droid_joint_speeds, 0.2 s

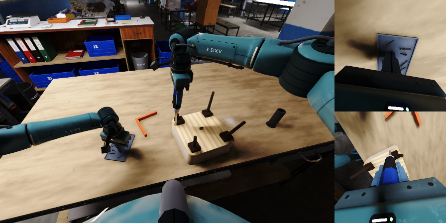R joints 99 8 -99 64 -79 86 -46, 549 -23 241, 1 0 -100, 99 17 1, 31. L joints 62 46 -88 94 -111 74 -143, 451 227 15, 0 0 -100, 23 97 0, 2. Torso joints 404. Base. Head 2 43. Camera 111 3 577, 73 3 -68, 4 -100 0

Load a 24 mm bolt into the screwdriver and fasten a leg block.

[0.00, 0.00, 0.00, 0.00, 0.00, 0.00, 0.00, 1.00, 0.00, 0.00, 0.00, 0.00, 0.00, 0.00, 0.00, 0.97, 0.000, 0.000, 0.000, 0.00, 0.00, 0.00]
